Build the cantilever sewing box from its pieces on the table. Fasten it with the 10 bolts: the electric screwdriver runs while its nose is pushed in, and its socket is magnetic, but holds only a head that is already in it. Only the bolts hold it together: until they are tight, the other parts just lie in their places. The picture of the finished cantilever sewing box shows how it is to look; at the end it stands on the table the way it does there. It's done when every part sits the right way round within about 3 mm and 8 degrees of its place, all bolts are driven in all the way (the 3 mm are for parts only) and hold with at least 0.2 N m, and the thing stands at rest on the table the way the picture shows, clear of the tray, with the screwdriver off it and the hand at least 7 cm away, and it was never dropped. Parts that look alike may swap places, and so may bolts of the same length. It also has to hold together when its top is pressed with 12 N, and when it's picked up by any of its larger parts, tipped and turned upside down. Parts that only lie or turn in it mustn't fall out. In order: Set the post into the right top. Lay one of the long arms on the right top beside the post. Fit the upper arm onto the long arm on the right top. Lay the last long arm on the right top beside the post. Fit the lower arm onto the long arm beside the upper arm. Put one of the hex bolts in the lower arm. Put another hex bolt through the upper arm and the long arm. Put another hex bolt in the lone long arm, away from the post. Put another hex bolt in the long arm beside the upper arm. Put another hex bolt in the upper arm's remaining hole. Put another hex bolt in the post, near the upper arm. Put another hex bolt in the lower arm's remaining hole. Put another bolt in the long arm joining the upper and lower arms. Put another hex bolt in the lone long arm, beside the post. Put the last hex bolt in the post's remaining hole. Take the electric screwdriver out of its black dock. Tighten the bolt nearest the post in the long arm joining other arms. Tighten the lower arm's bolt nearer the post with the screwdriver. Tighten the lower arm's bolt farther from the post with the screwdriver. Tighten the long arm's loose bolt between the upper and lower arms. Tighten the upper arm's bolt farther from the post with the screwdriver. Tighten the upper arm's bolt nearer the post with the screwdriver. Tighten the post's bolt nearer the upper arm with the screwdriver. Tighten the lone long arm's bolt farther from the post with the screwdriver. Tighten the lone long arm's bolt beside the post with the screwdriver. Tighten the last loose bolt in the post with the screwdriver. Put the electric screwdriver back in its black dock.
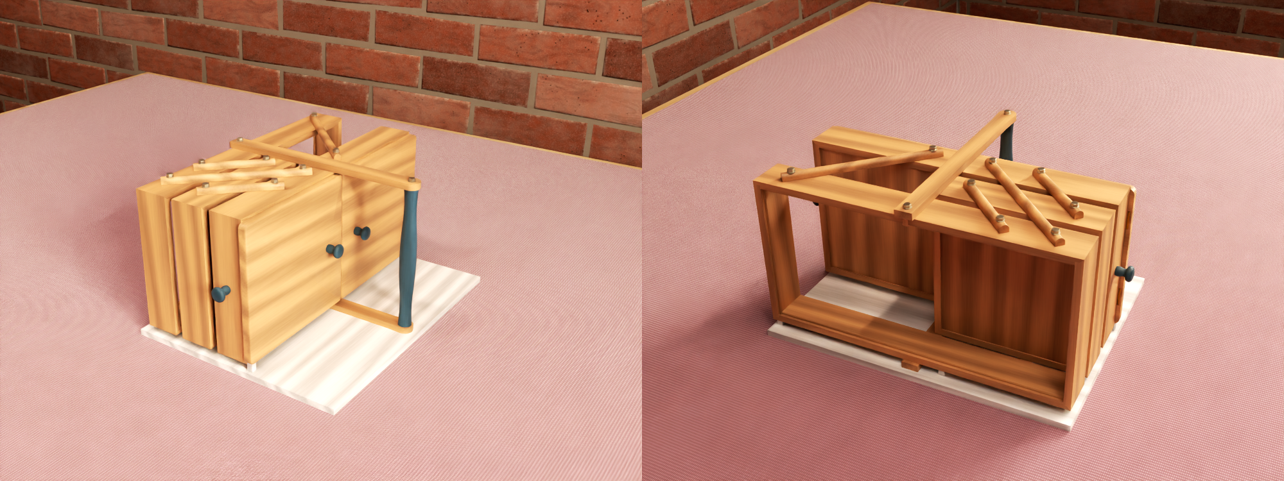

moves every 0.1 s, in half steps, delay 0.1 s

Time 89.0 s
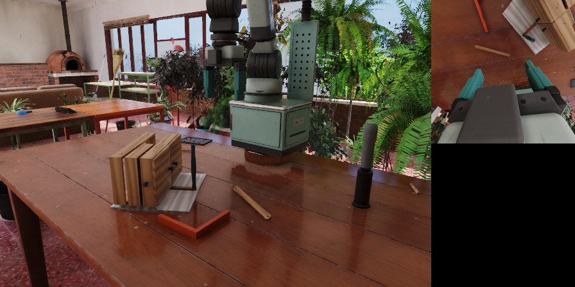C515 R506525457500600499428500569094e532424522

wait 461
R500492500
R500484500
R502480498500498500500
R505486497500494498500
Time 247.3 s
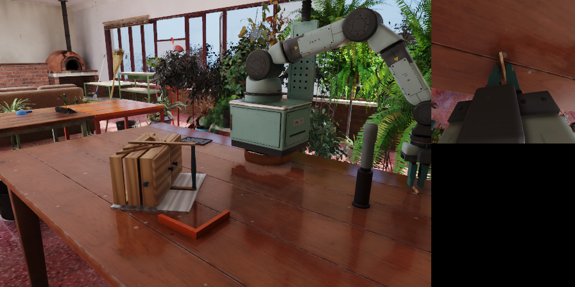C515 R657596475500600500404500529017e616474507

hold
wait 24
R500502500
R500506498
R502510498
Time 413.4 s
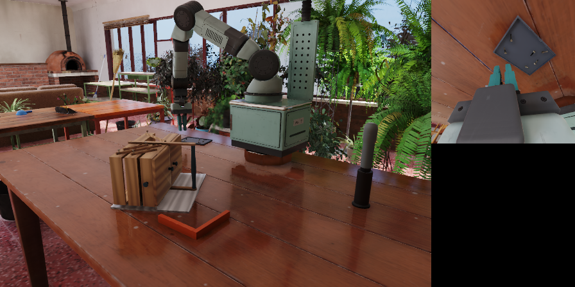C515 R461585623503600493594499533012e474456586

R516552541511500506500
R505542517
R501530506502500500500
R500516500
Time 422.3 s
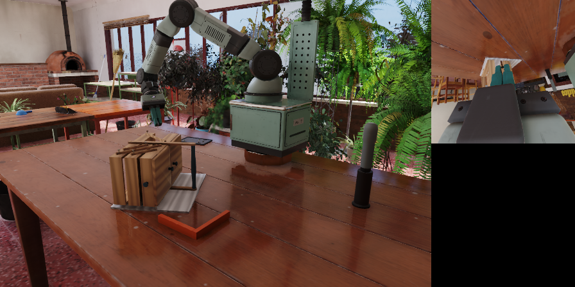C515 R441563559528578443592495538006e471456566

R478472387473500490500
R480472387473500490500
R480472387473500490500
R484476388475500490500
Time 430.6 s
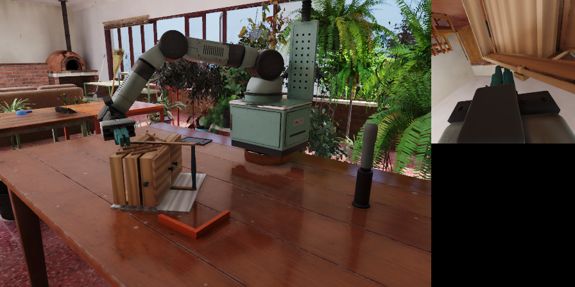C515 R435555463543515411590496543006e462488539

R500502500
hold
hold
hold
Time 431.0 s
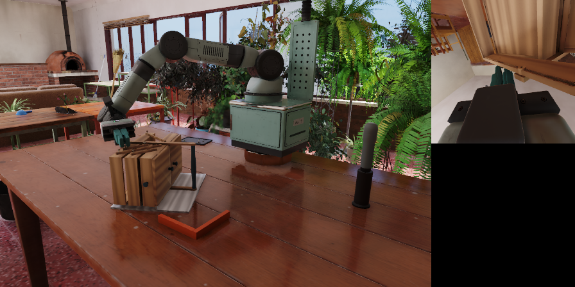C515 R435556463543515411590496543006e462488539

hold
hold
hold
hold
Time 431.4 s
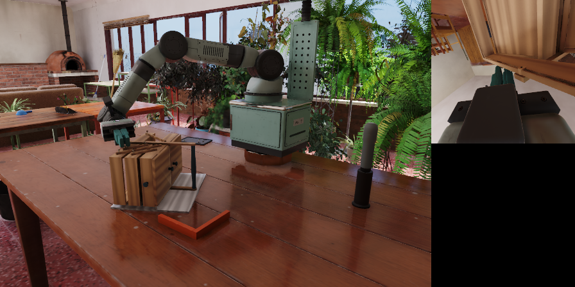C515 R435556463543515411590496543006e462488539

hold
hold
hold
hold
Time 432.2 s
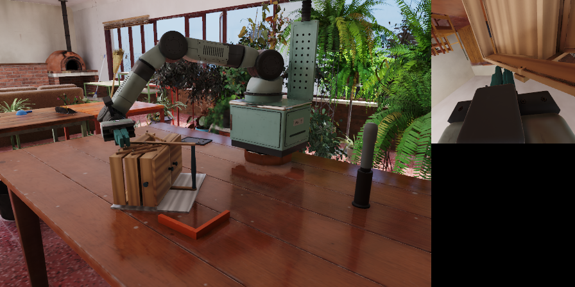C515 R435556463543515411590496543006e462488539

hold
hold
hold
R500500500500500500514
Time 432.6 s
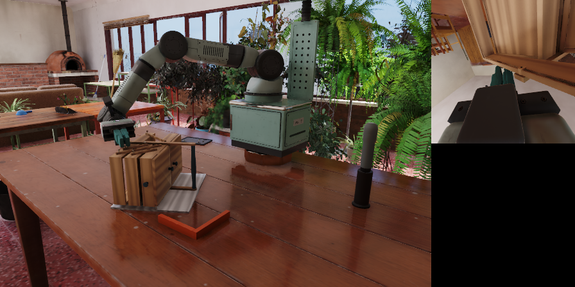C515 R435556463543515411590496543006e462488539

R500500500500500500506
hold
hold
hold
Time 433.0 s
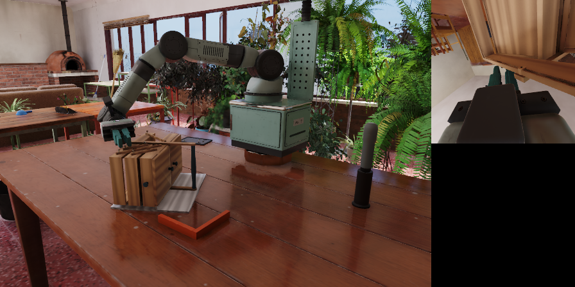C515 R435556463543515411590496543012e462488539

hold
hold
hold
hold
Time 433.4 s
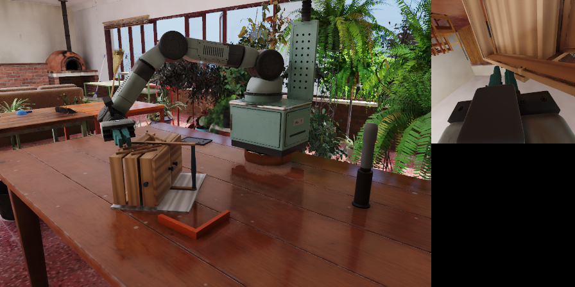C515 R435556463543515411590496543012e462488539

hold
hold
hold
hold
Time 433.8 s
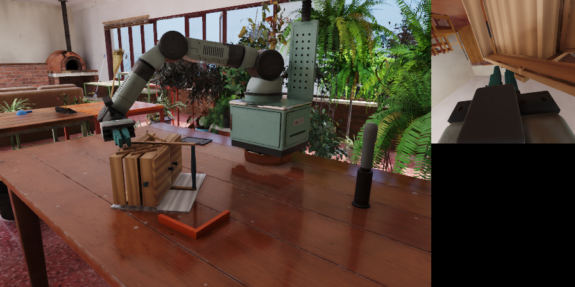C515 R435556463543515411590496543012e462488539

hold
hold
hold
hold
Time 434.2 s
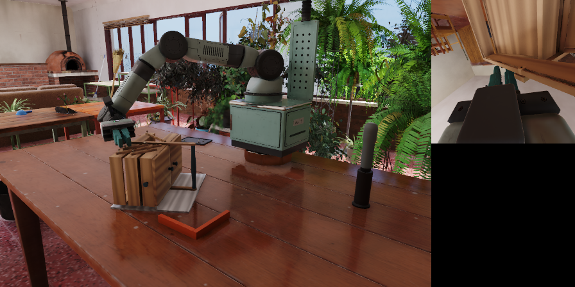C515 R435556463543515411590496543012e462488539

hold
hold
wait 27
R500494502
R497486504
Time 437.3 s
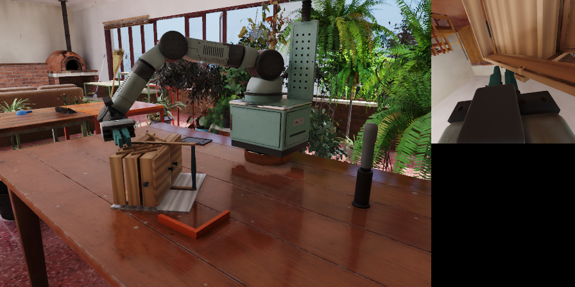C515 R435556463543515411590496543012e462488539

R496474512
R495466517502502500500
R494470539506502501500
R489480565512502500500
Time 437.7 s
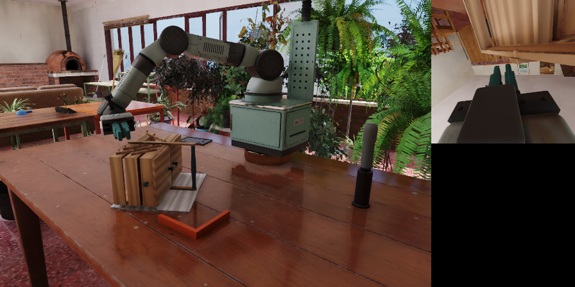C515 R435550466542516411591496542012e462484540

R489494593516504501500
R491502604520504501500e507456534
R495508609520506501500
R496512611520506501500
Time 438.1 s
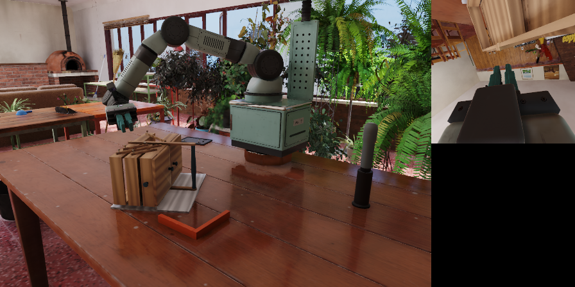C515 R432549485540527412592492539012e463475547

R501516609520506501500
R504516610522504500500
R509516609522506500500
R512518611522506502500
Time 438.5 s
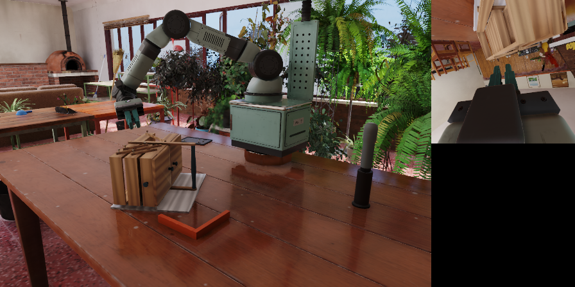C515 R433552507535540415593487533012e465468555

R517520610522508502500
R519520610522508502500
R523520609522508502500
R525520605522508502500
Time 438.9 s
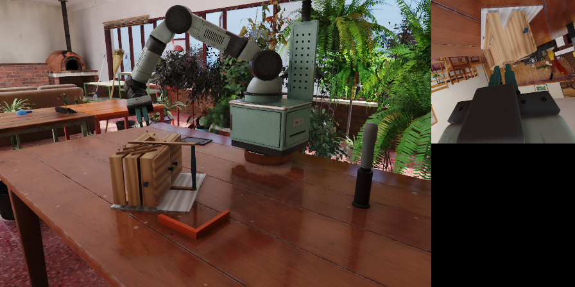C515 R435556527530551420595484526012e467463562

R529522606524508502500
R534524605524510502500
R536526603524510502500
R538526603524510502500e511486520
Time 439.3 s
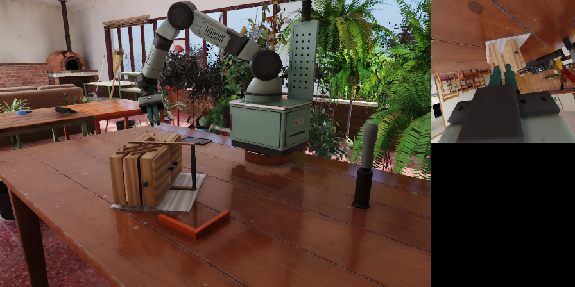C515 R442561552523565428597482515012e470458568

R543526600524510504500
R546530603524512504500
R549530599524512504500
R551530595526514504500
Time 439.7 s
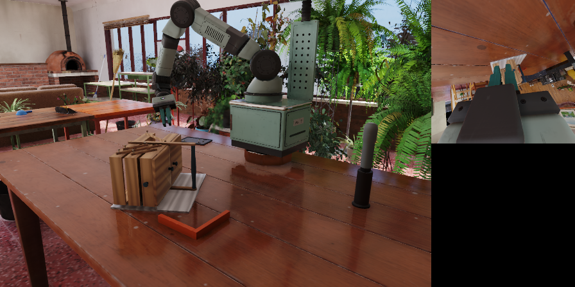C515 R451567573516577438598483504012e472455573

R556530590526514504500
R558534590526514504500
R561536589525514506500
R565538586525514506500
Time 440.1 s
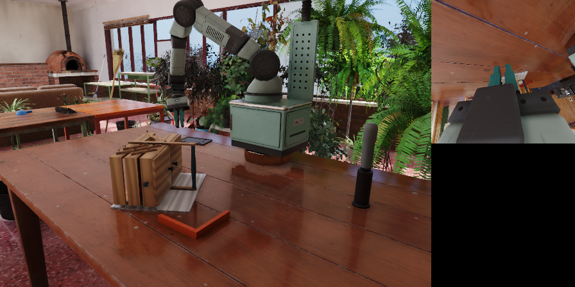C515 R462573592508587451599487491012e475453580

R569538584525516506500e510504540
R568540578525516506500
R565546571523516508500
R559550562521514507500
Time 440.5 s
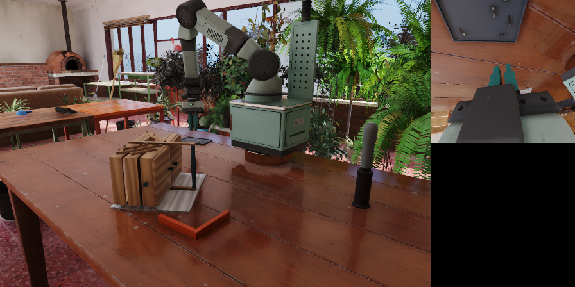C515 R476581609499594467598494479012e477454588

R547554548517512505500
R526552528512506504500
R512544512
R503530505502502500500
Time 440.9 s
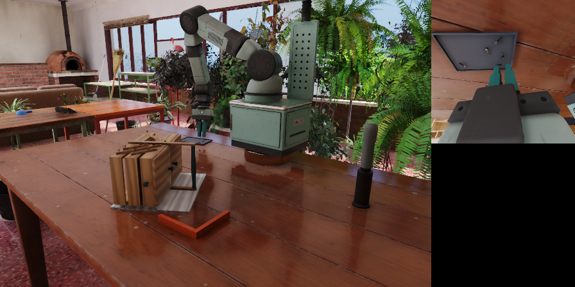C515 R484592617493597476596500472012e479459600

R500516500
R498508500500500500500
hold
hold
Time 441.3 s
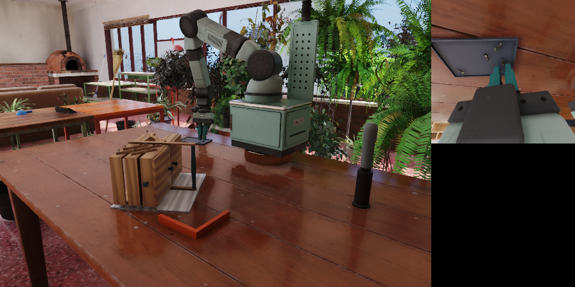C515 R484595618493597477596500471012e478462603

R500498500
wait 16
R502502500
R504502499500498500500
R504504499500496500500
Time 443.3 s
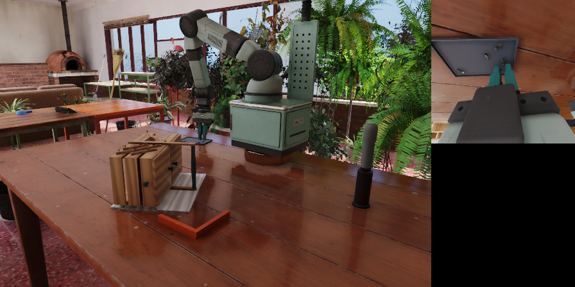C515 R484595618493597477596500472012e478462603

R504502499500496500500
R502504498500496500500
R502506500
R500508500
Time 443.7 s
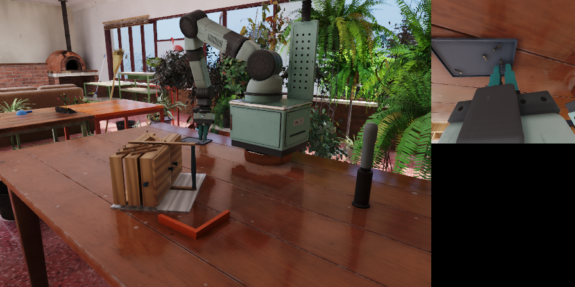C515 R485596617494597477597500474012e478463604

R500508500
hold
R500504500
R500502500500500500488
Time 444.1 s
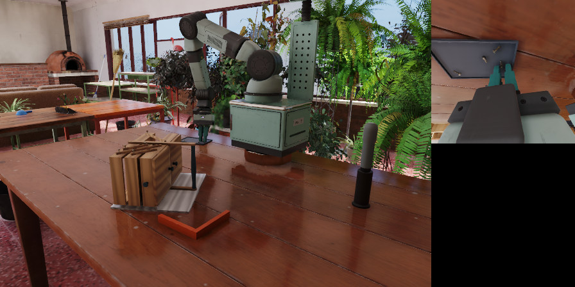C515 R485597617494597477597500474012e478464604

hold
hold
hold
hold
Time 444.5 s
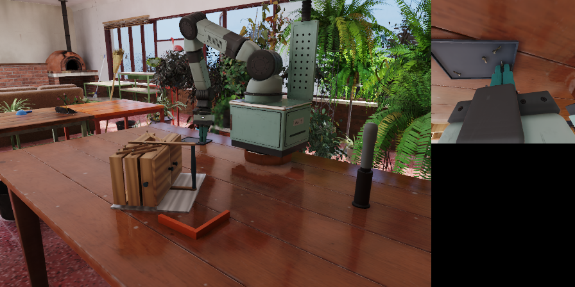C515 R485598617494597477597500474006e478464604

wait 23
R500492500
R500480498
R491458491496498497500
R481440481493494495500
R460432459483488491500
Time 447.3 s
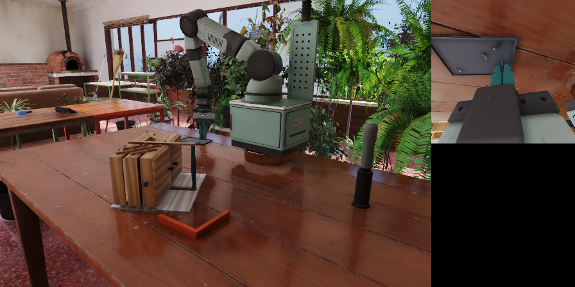C515 R484594617494597476597500475006e479461602

R445438438476484488500
R435446425472480485500
R434452416470478485500
R433454412468480487500
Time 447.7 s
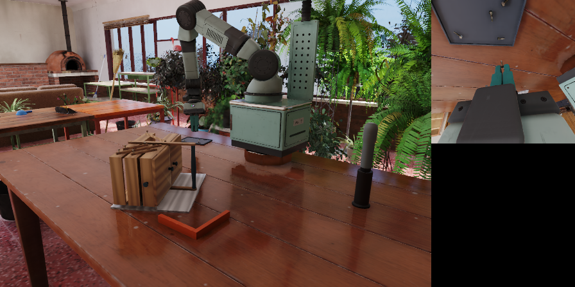C515 R474581606504593463598490486006e476455588

R435456411465480488500
R436458407465480488500
R439460401465482488500
R443462402467484491500e480522471
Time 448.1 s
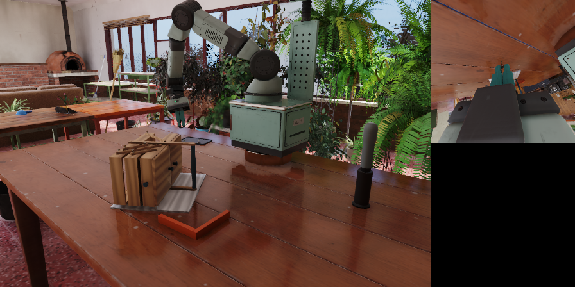C515 R461572587519581445598479504006e472457580

R447462400467484491500
R450464399467484493500
R453466399467486493500
R455468400467488493500
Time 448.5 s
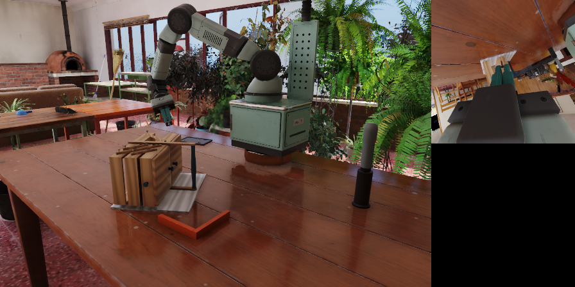C515 R450564567532565431595475521006e469461574

R460470396469488493500
R463470393469488493500
R467472393469488493500
R469472392467490493500
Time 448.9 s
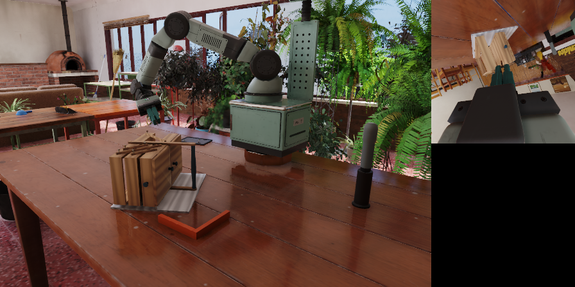C515 R442557545542547422591476535006e465468569

R472472386466490495500
R478474387468492495500
R482476388469494493500
R484478388469494493500
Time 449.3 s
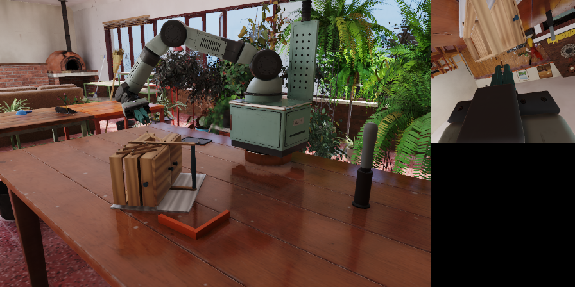C515 R437552523550527418586481547006e462476564

R488480389468494495500
R492484389470494495500
R496488390470496495500
R498496402475496494500
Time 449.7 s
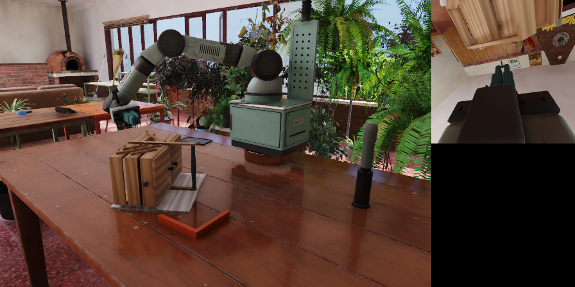C515 R434548500555506417583488554006e459487556

R498506423481498495500e496560477
R500518449486500498500
R500528474
R500530490
